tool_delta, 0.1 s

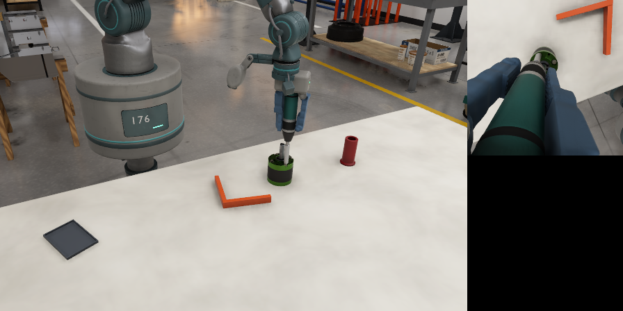R 134 447 936, 1 100 0, -95 1 31, 35. Base. Camera 635, 0 50 87, 100 -1 0

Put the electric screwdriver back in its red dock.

R500501491500500500491 B500500500
